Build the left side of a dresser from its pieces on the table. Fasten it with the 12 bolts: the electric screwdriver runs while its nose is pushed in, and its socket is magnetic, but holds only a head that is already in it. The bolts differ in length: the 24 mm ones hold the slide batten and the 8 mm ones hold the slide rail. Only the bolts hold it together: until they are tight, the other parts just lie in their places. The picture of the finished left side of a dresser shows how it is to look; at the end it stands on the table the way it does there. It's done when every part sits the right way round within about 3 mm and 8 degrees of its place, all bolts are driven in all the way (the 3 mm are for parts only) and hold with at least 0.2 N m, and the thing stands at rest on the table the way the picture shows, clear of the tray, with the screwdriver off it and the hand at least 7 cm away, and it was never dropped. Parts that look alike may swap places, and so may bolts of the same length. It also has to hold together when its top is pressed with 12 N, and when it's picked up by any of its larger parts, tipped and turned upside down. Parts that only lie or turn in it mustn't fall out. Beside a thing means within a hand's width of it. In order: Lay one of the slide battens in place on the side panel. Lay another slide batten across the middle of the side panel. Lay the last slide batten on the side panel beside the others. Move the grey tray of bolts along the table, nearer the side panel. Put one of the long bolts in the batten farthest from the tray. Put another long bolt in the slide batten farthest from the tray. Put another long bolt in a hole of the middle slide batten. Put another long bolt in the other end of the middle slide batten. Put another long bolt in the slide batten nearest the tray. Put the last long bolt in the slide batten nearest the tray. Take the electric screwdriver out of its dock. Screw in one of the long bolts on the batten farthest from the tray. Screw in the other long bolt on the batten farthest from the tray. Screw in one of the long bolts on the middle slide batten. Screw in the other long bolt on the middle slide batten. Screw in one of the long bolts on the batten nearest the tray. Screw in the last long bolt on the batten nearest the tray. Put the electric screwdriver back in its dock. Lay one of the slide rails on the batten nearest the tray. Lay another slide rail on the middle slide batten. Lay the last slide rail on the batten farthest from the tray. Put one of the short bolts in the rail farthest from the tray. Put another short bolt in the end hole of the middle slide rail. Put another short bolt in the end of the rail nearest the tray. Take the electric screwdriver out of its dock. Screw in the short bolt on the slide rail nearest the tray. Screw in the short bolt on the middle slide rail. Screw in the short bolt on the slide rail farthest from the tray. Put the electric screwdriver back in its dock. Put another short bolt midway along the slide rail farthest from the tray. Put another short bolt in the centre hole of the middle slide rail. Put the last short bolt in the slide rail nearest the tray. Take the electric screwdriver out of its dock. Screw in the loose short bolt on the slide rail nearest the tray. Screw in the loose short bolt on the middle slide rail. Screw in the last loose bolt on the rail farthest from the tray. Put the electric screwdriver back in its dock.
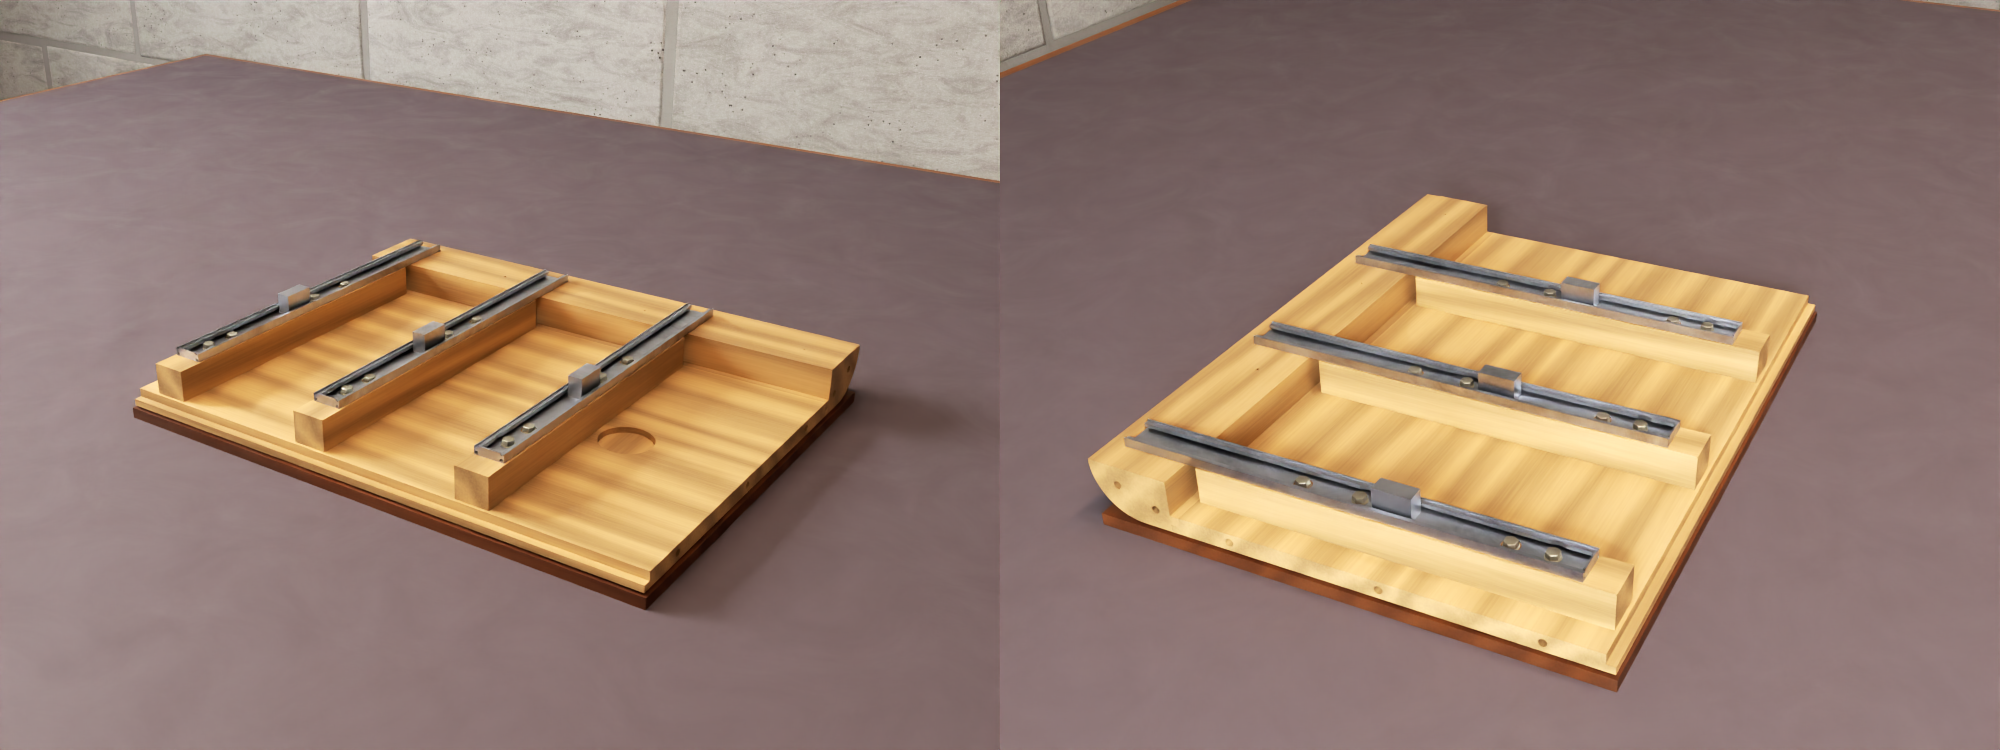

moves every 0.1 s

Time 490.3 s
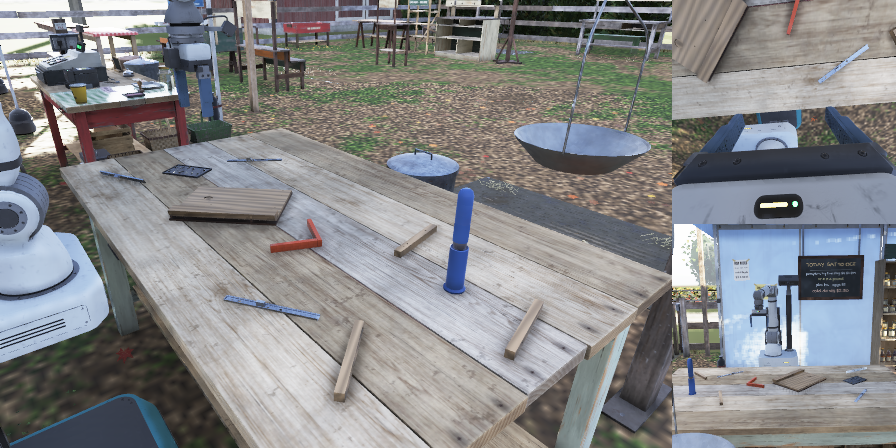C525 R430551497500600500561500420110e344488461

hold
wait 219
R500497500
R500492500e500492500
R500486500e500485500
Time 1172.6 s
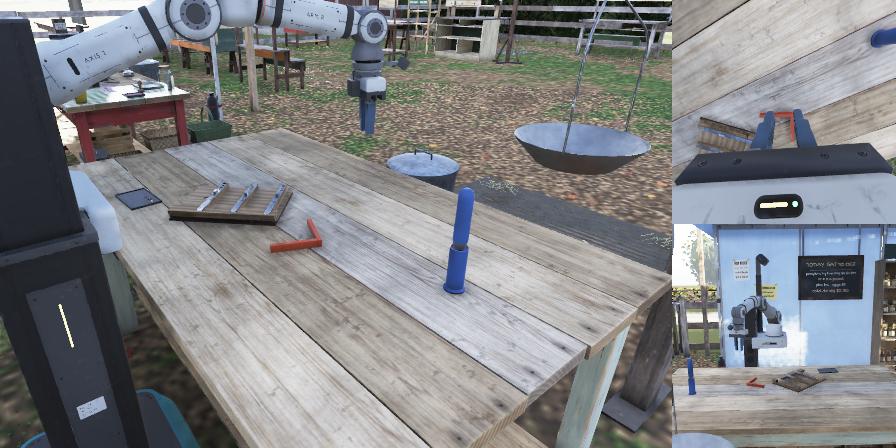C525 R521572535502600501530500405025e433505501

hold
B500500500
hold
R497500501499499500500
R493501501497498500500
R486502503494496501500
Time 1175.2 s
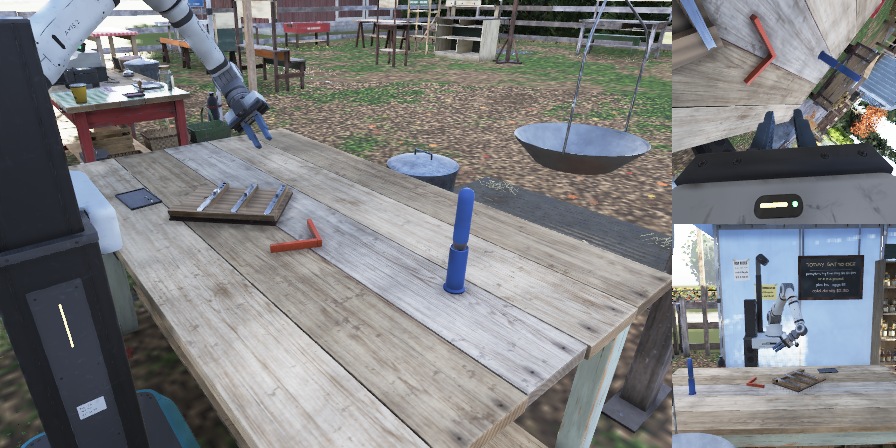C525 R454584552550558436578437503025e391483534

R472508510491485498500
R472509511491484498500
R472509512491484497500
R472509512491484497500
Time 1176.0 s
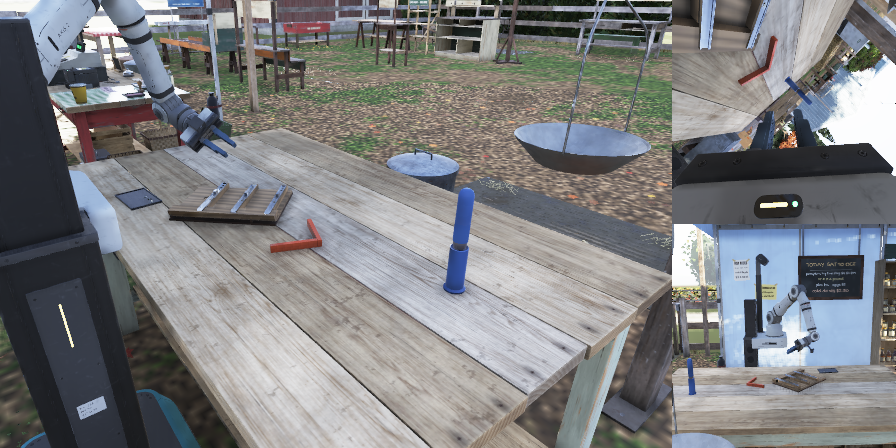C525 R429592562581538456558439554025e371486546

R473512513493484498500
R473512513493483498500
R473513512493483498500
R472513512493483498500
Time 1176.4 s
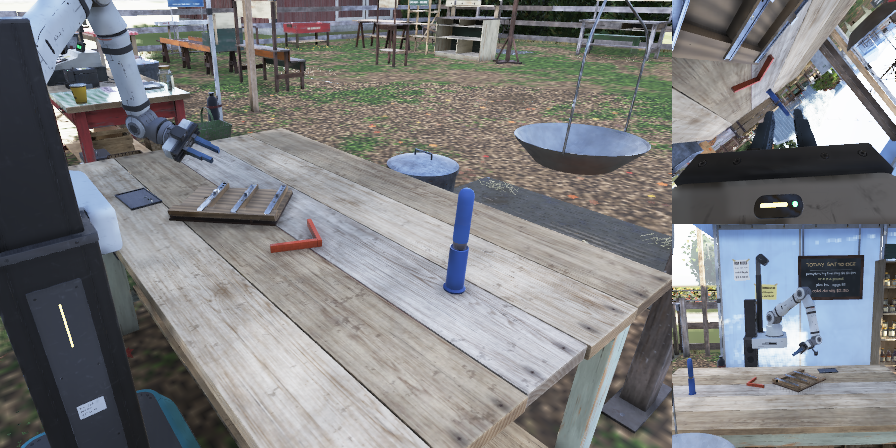C525 R417597568591532474540444573025e361490552

R472513513493483498500
R472514513494483498500
R472515513494483498500
R471516512493483499500
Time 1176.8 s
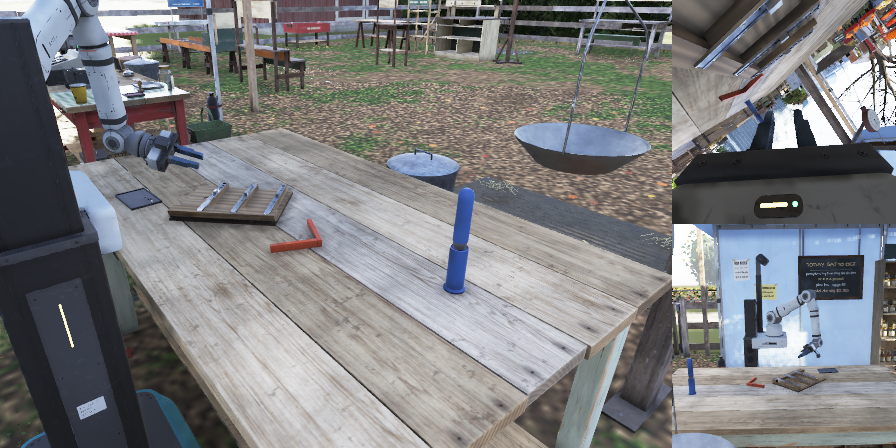C525 R405604573596527496517451586025e350496556

R471515512494482499500
R471515512494482499500
R471515512494483499500
R471516512494483499500
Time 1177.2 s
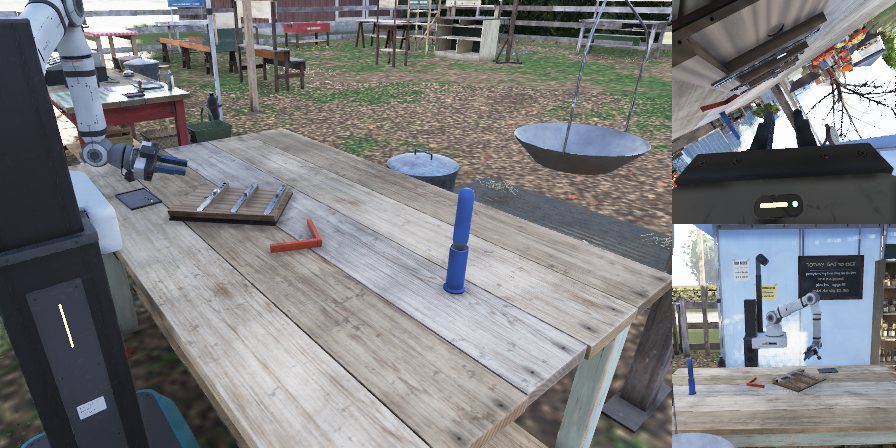C525 R392610579595526519493459591025e339502558

R471516512494482500500
R470517512493482500500
R469517512493482500500
R469518513494483500500
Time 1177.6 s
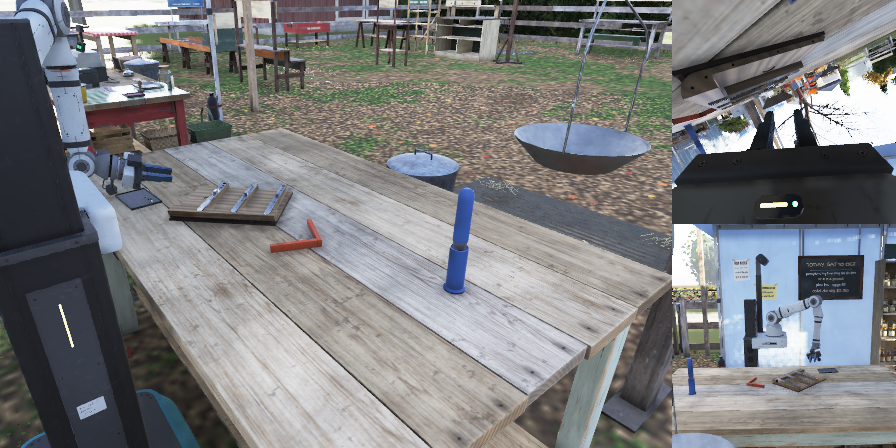C525 R379618584587529540469469590025e329507559

R469517514494483500500
R469517513493482500500
R470517513493482501500
R470518512493483501500
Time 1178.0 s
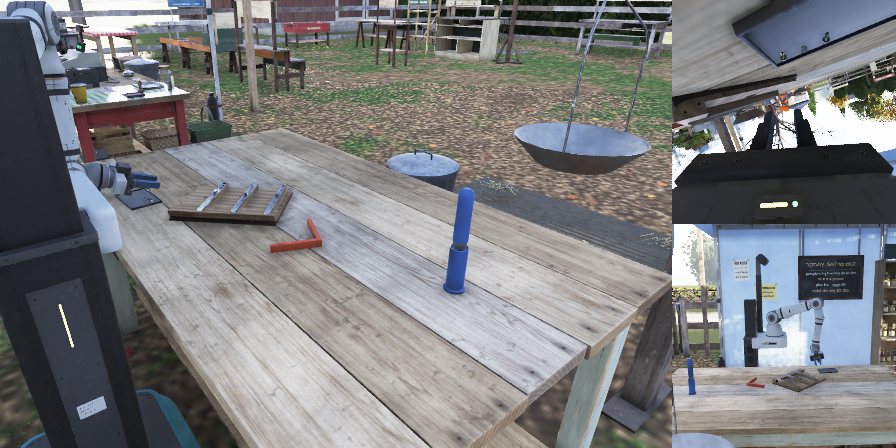C525 R365626590574534558446477581025e322512559

R469519512494483501500
R473518509494485501500
R479517506495488501500
R487512504497492500500
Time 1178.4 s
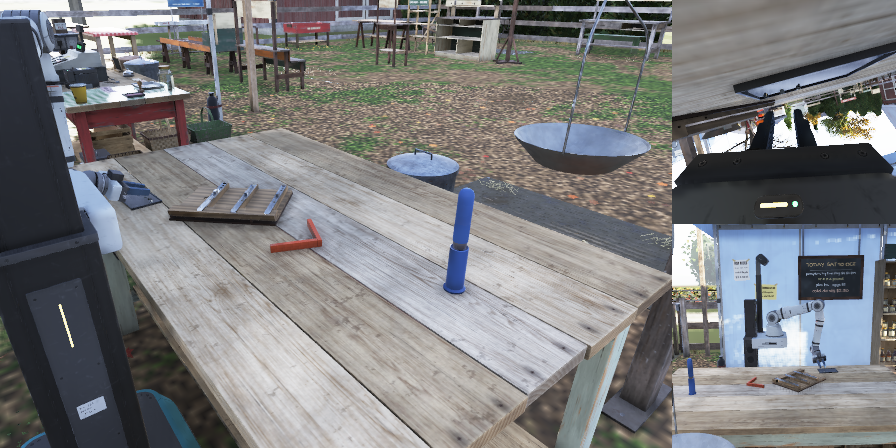C525 R355633593561539569431483571025e317517560

R494508503499496500500
R498504502
hold
R500500500
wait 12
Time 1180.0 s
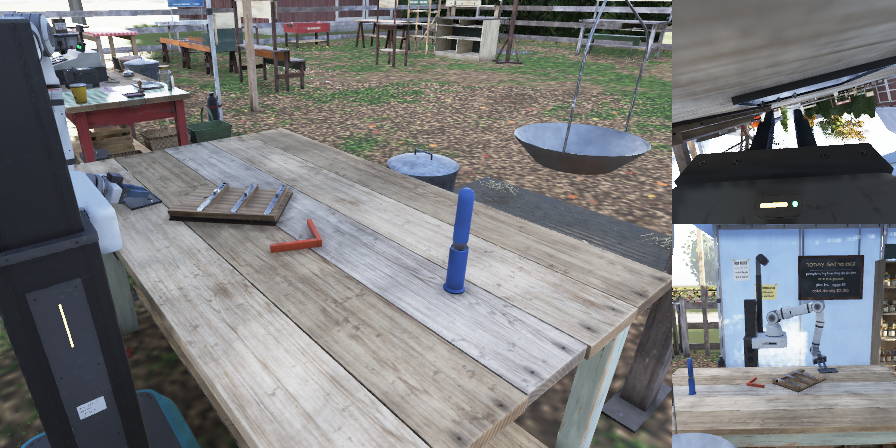C525 R354635594559540570430483569025e316519560

R500500500499499500487
hold
R500499499500500500500
hold
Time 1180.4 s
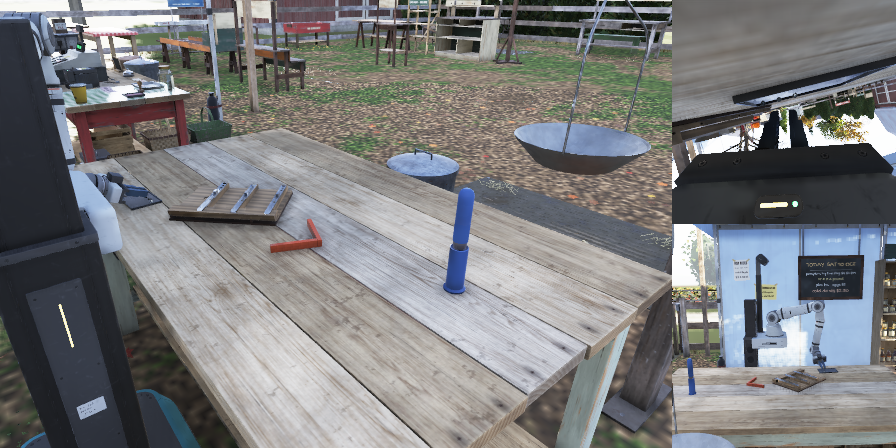C525 R353635594559540570429484569012e317518560

R500500500
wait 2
R501501501
R503503501
R505505502
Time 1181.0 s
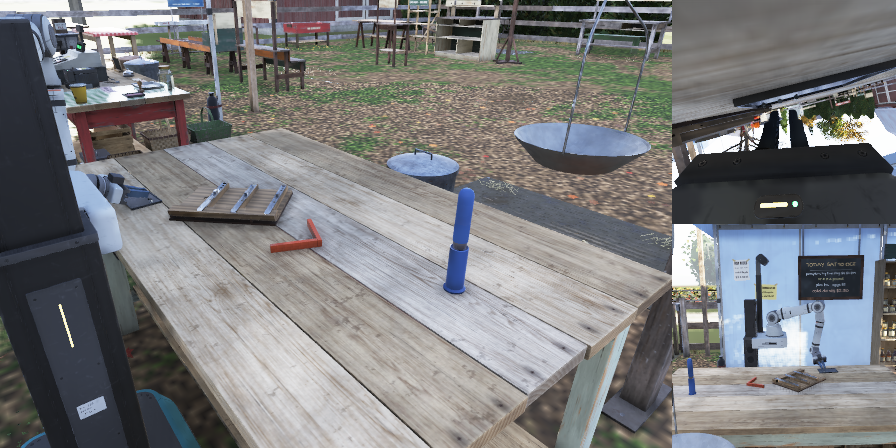C525 R354636594559540570429484569012e317519560

R504505503
R503506502
R502506500
R501506500
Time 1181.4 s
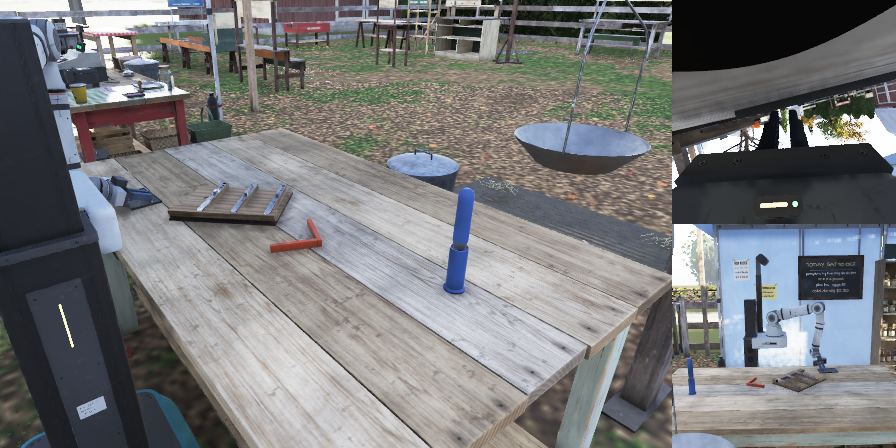C525 R356638595559540570429484569012e319522561

R500504500
R500503500
hold
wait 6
R500501500500500500496
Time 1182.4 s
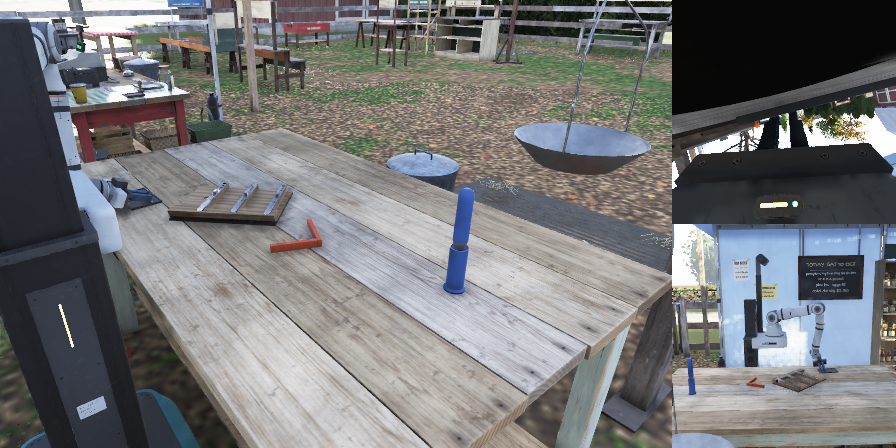C525 R356639595559540570429484569012e319523562

hold
R500501500500500501497
R500501501500500501497
hold
